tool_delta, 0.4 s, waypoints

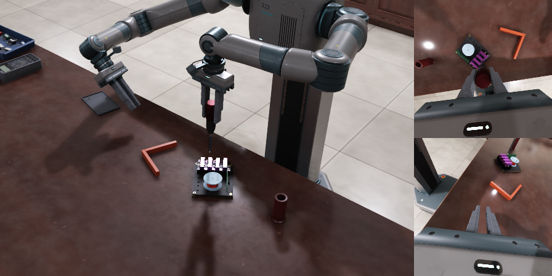R -242 1130 1719, 60 69 -40, -46 -11 -88, 18. L 36 993 1458, -1 100 0, -76 -1 65, 37. Base. Camera 1217, 1 60 80, 100 -2 0

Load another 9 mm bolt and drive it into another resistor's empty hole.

R418472429517471479500 L504448521500500500490 B500500500
